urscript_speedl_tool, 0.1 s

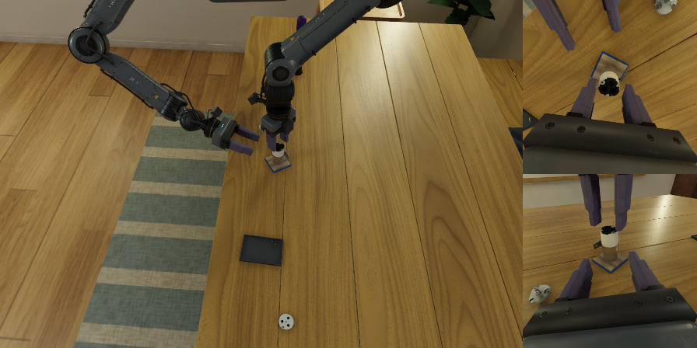R -30 858 729, 93 20 -32, -29 -14 -95, 60. L 50 818 704, 2 100 0, 73 -2 68, 43. Base. Camera 918, 0 81 58, 100 0 0

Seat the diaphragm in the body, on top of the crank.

speedl(in_tool([0.000, 0.000, 0.000, 0.00, 0.00, 0.00]), a=5) # right
rq_move(93) # right
speedl(in_tool([0.000, 0.000, 0.000, 0.00, 0.00, 0.00]), a=5) # left
rq_move(239) # left
set_base([0.000, 0.000, 0.00])
